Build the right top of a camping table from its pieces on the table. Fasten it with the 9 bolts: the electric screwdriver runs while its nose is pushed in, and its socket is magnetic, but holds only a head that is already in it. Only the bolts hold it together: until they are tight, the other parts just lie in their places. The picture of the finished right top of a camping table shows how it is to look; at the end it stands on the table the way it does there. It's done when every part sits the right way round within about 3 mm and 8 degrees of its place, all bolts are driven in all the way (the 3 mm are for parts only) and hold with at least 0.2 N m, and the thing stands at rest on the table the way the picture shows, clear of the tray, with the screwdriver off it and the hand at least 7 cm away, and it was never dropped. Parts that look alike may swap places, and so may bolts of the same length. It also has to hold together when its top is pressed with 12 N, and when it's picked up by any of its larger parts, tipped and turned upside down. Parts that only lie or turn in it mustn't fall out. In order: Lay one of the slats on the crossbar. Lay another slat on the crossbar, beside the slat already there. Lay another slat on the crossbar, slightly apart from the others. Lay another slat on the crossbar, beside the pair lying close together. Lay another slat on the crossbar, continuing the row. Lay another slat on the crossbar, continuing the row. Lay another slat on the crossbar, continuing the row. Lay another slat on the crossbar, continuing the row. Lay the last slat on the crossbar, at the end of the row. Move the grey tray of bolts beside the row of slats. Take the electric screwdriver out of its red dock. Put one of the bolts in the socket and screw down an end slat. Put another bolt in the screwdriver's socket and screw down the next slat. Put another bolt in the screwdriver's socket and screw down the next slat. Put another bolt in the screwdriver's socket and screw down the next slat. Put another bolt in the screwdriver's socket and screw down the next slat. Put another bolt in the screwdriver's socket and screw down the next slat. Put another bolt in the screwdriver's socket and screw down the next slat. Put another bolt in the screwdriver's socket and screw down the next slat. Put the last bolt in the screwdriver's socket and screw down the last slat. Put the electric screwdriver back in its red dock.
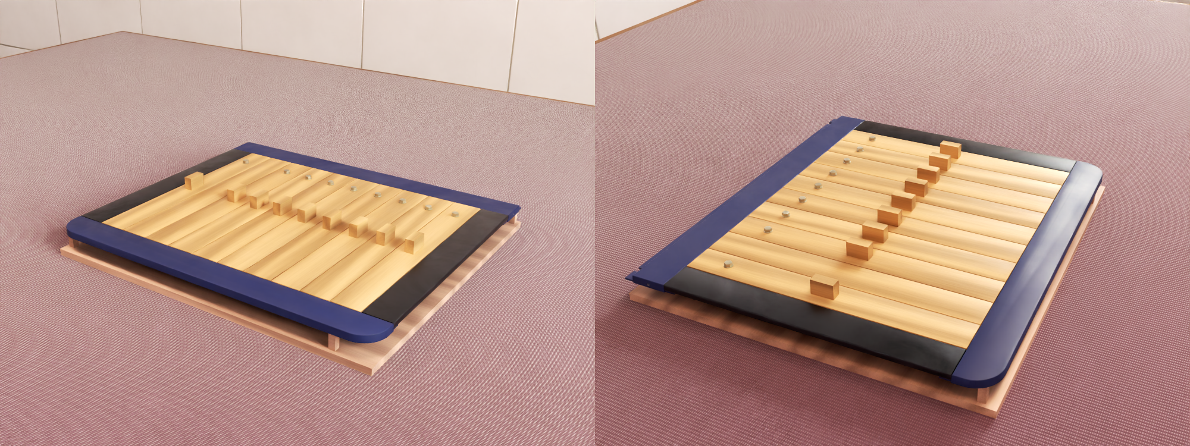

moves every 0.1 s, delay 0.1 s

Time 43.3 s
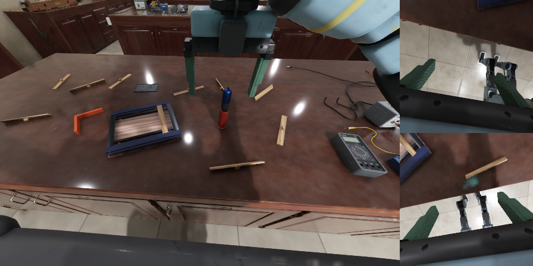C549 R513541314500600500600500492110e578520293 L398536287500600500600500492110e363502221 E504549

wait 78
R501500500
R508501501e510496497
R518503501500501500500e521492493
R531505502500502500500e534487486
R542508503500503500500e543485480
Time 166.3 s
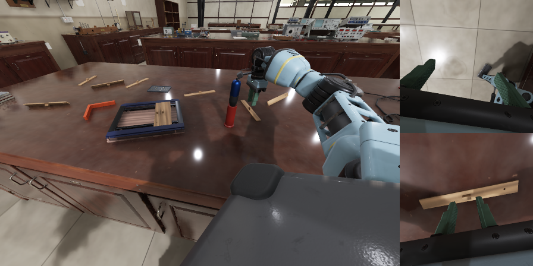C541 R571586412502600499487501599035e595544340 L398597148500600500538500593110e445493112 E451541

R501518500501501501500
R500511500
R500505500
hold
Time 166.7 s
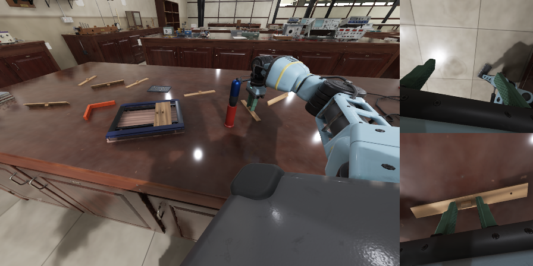C541 R571594412500600500489500599035e597545339 L398597148500600500538500593110e445493112 E451541

hold
R500499500500500500465
hold
hold
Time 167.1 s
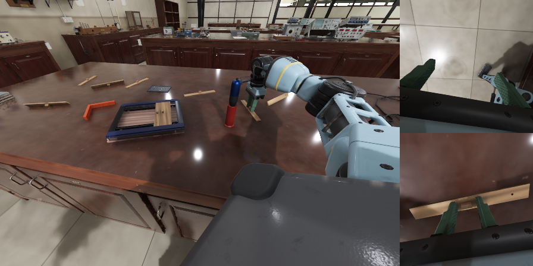C541 R571595412500600500489500599033e597545339 L398597148500600500538500593110e445493112 E451541

hold
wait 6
R500499500
R500496500
R500491500
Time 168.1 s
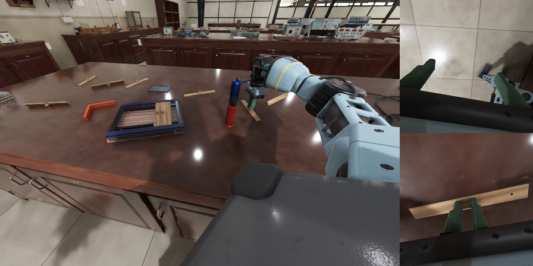C541 R571594412500600500489500599017e597545339 L398597148500600500538500593110e445493112 E451541

R500486500
R500484501
R499487500
R499492500
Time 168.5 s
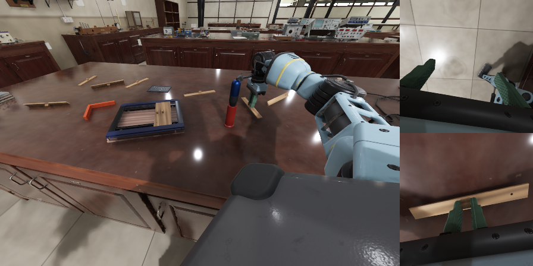C541 R571589412500600500489500599017e596544340 L398597148500600500538500593110e445493112 E451541

R500496500
hold
hold
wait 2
R500496500 L500497500
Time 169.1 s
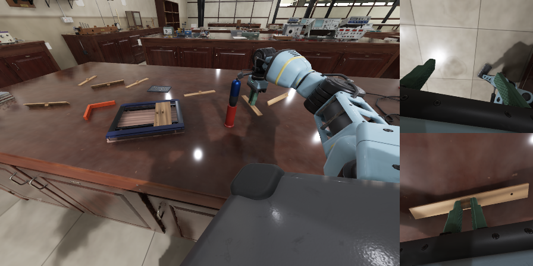C541 R571587412500600500489500599017e596544340 L398597148500600500538500593110e445493112 E451541

R500490500 L500491500e502491499
R500484500 L500484500501500501500e501484498
R500479500 L500479499e500479496
R500475500 L500475500e499477496
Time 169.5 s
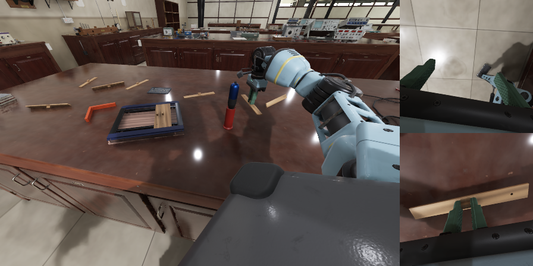C541 R570586413500600500489500599017e594545341 L397597149499600501538499593110e445494112 E451541

R500471500 L500471500e499474495
R500468500e496478500 L500468500e499472494
R500466500e495476500 L500466500e497470493
R500466500e495472499 L500466500e495468491
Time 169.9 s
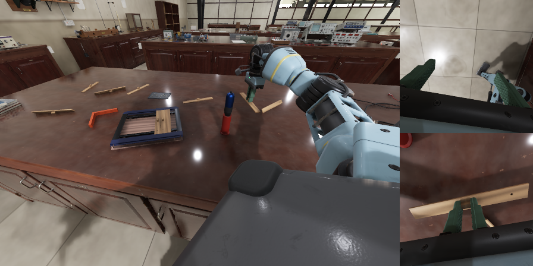C541 R568583415500600500489500599017e591546343 L395594151500600501538499593110e444494113 E451541

R500467501e496471499 L500468500e493468489
R499471500e496473499 L500470500e491469487
R500475500e496477498 L501474499e489471486
R500480500e496481498 L501479499e487474485
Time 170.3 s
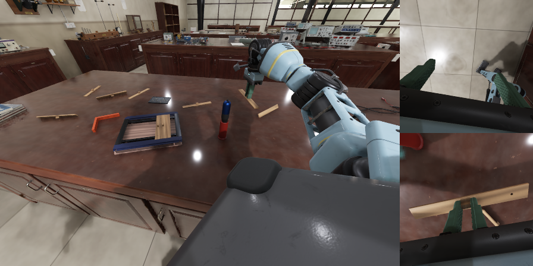C541 R566579417500600500489500599017e587544345 L392590152500600500538500593110e444493115 E451541

R500486500e496487498 L501486500e485479486
R500493500 L501492500500500500500e485485488
R500500500e497498499 Le487491491
L500500499
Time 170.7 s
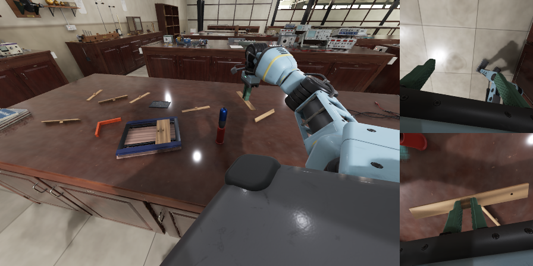C541 R564584419500600500489500599017e585547347 L391595154500600500538500593110e441497114 E451541

hold
hold
hold
B501501499
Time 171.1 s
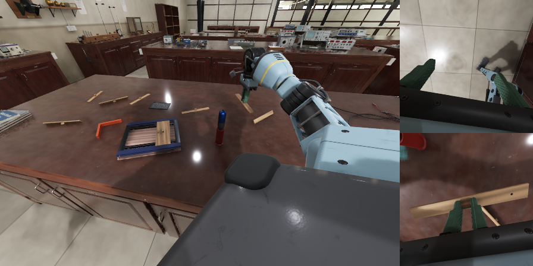C541 R563587419500600500489500599017e583550347 L390597154500600500538500593110e438498114 E451541

B508505494
B519512485
B531520476
B539526469
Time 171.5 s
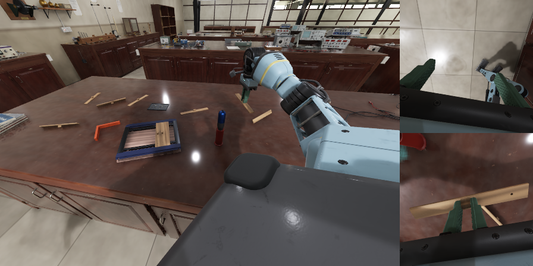C541 R563587419500600500489500599017e583550347 L390597154499600501538500593110e441498113 E451541

B543529466
B544529465
B540525468
B532520474
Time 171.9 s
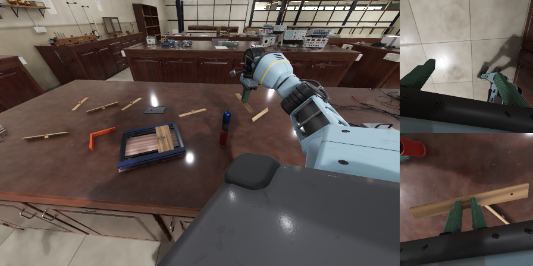C541 R563587419500600500489500599017e585550348 L390597155500600501538499593110e443498112 E451541

B520513484
B508505493
hold
hold
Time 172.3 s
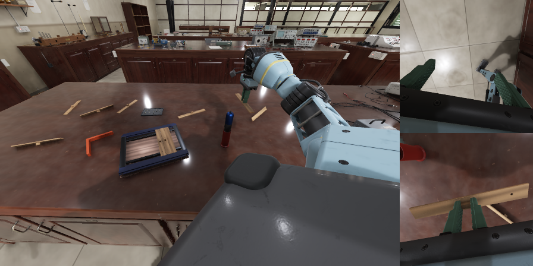C541 R563587419500600500489500599017e584550347 L390597155500600500538500593110e439498114 E451541

hold
hold
hold
hold
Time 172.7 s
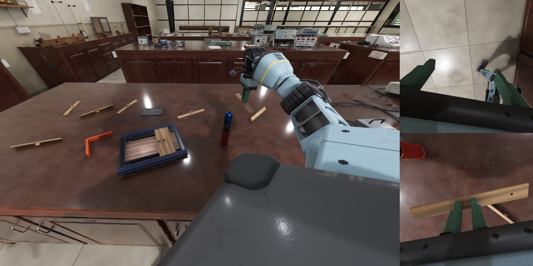C541 R563587419500600500489500599017e584550347 L390597155500600500538500593110e439498114 E451541

hold
hold
hold
hold
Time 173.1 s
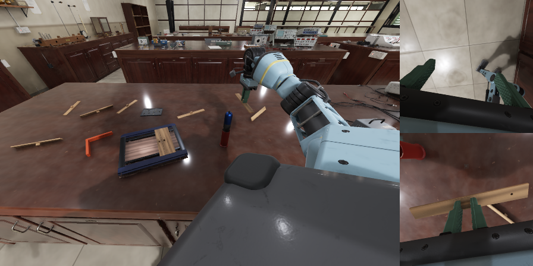C541 R563587419500600500489500599017e583550347 L390597155500600501538500593110e439498114 E451541

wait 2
R499500500500499500500
R493502498500493500500
R485504496500486500500
R476507493500476500500
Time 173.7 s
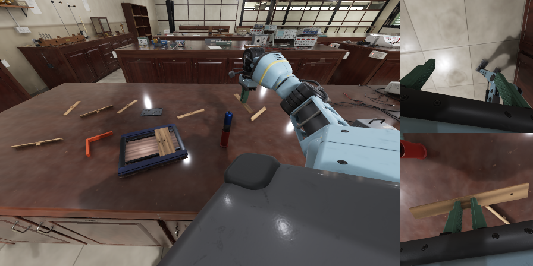C541 R561588419500600500482500598017e583550347 L390597155500600501538500593110e439498114 E451541

R467510490500467500500
R461512488500462500500
R457513487500459501500
R458513487500459500500
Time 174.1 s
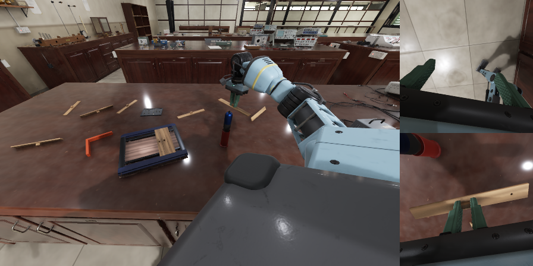C541 R546592414500600500436500577017e582553347 L390597155500600500538500593110e439498114 E451541

R460513488500459500500
R459512488499459501500
R458512487499458500500
R456513487500457500500
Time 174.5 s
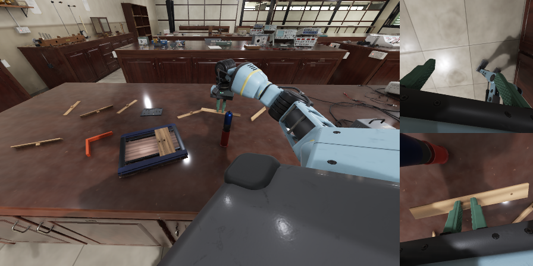C541 R528598409500600499403500525017e576556349 L390597155500600500538500593110e439498114 E451541

R456513487500457501500
R459513487500459501500
R461512488501460500500
R460513488501459500500
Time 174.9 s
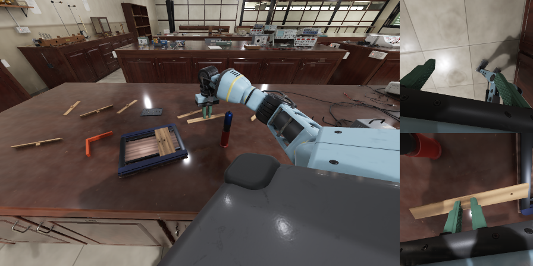C541 R509604404500600500408500462017e566560351 L390597155500600500538500593110e439498114 E451541

R458513487500458500500
R457513486500457500500
R457513486500457500500
R458513487500458500500
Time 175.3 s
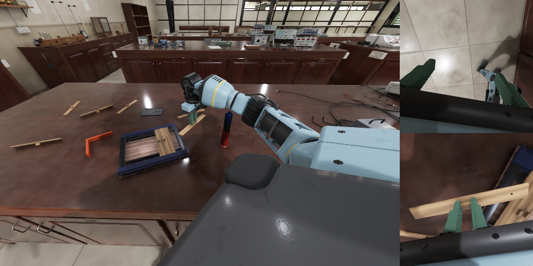C541 R491609398500600500449500414017e553562351 L390597155500600500538500593110e439498114 E451541

R459512488500460501500
R459512488500460501500
R461514488500461500500
R469515491500469500500
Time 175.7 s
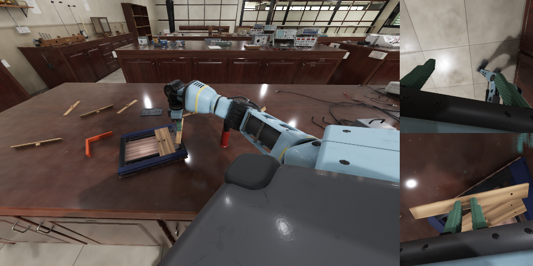C541 R473615393500600499508499400017e538564350 L390597155500600500538500593110e439498114 E451541

R478515495501478500500
R489514498501488500500
R496510499
R500506499
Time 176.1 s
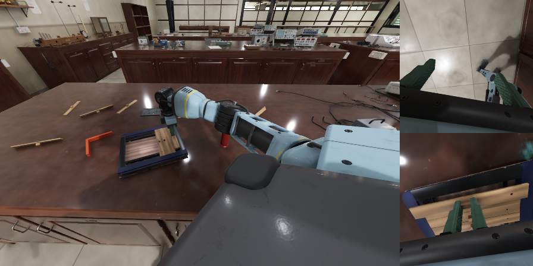C541 R465621391500600500536500407017e528565347 L390597155500600500538500593110e439498114 E451541

hold
hold
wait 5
R500500500499499500500
hold
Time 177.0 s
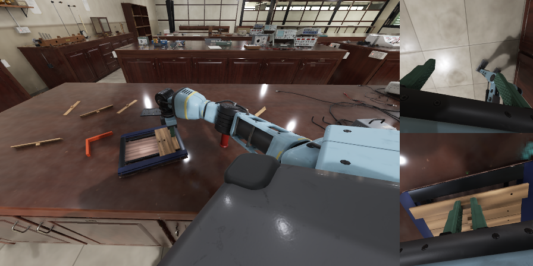C541 R465622391500600500535500406017e528566347 L390597155500600501538500593110e439498114 E451541

R500500500500500500500
hold
hold
hold
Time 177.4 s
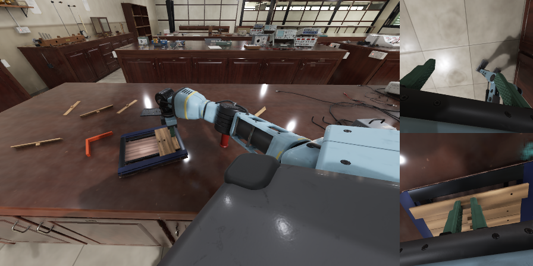C541 R465622391500600500536499407017e528566347 L390597155500600501538500593110e439498114 E451541

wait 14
R500500501501500499500
R500501501502500497500
R501502501503500495500
R502503501504500493500
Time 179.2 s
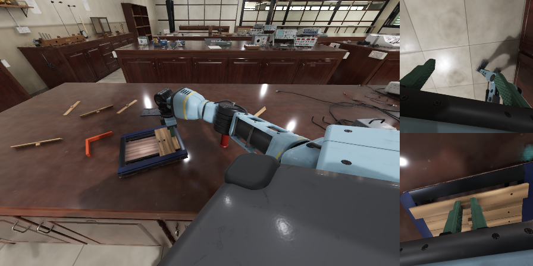C541 R465623391503600501536500407017e527565346 L390597155500600501538500593110e439498114 E451541

R502504501504500493500
R501504500504500494500
R501504500
R500505499501500498500
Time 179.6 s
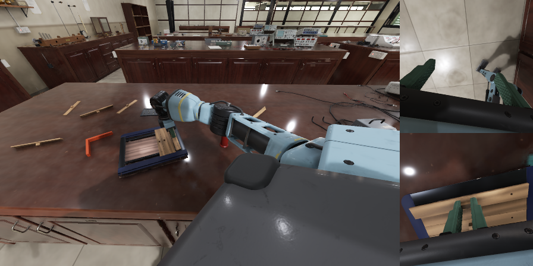C541 R466624391513599507536502407017e523565345 L390597155500600500538500593110e439498114 E451541

R499504499500500499500
R498502498
R499500498499500502500
R500500498499500503500
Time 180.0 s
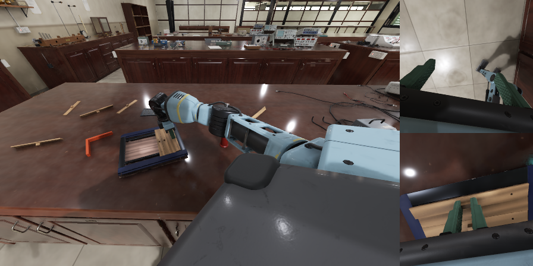C541 R465625390513599507536502407017e522566344 L390597155500600501538500593110e439498114 E451541

R500501499498500504500
R500502499497500505500
R500502500497500506500
R500502500497500506500
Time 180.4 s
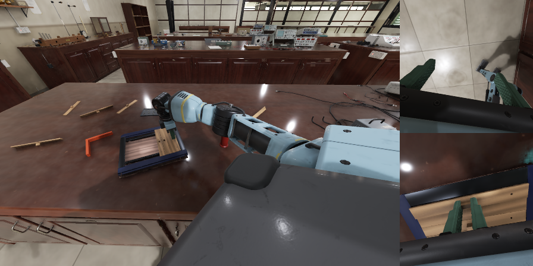C541 R466626390507600504536501407017e526566345 L390597155500600501538500593110e439498114 E451541

R500502500498500504500
R500502500498500503500
R499502500498500502500
R500501501498500501500
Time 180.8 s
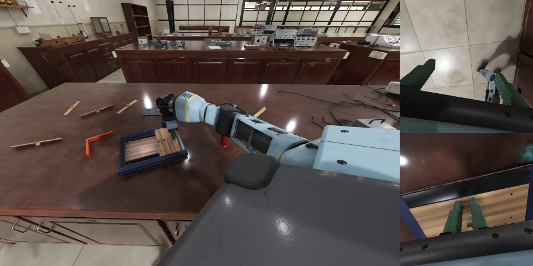C541 R466627390500600500536500407017e529567346 L390597155500600501538500593110e439498114 E451541

hold
hold
hold
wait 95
R500501501500500500514
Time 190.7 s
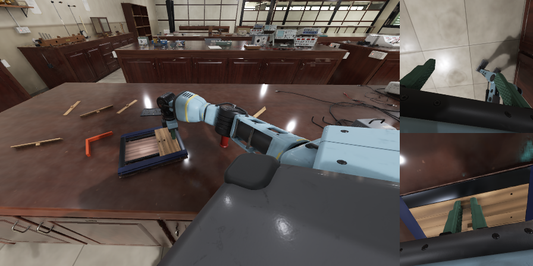C541 R466627391500600499536499407017e528567346 L390597155500600501538500593110e439498114 E451541

hold
hold
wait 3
R500499500
hold
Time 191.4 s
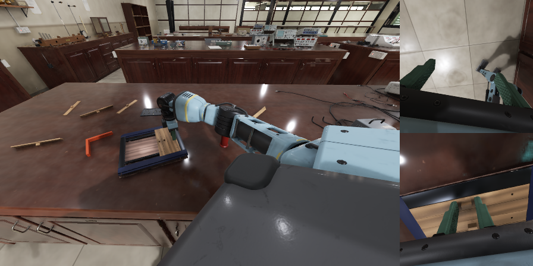C541 R466627391500600499536499407031e528567346 L390597155500600501538500593110e439498114 E451541

R501496500
R501490500
R500484500
R500480499
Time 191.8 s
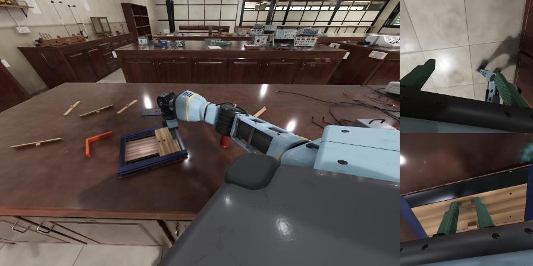C541 R466625391500600499536500407031e529567346 L390597155500600501538500593110e439498114 E451541

R500480499
R500485500
R500492500
hold
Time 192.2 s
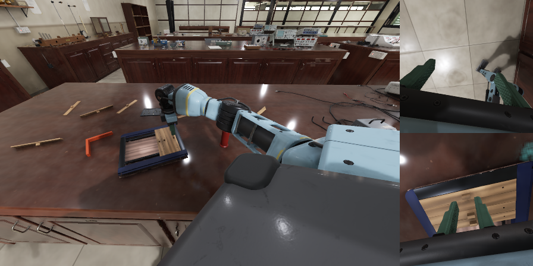C541 R466617391500600500536500407031e530563348 L390597155500600501538500593110e439498114 E451541

R500499500
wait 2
B499499501
B492494510
R500500500 B480486524
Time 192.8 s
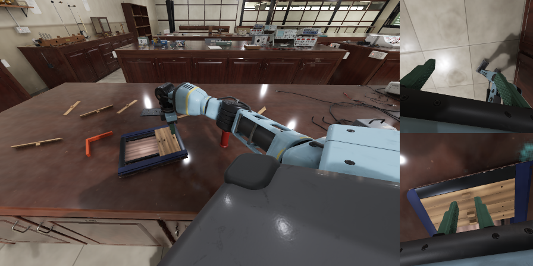C541 R466616391500600499536499407031e530563348 L390597155500600501538500593110e439498114 E451541

B470478537
R504498499500500501500 B464473544
B464473544
R500501501 B470478537
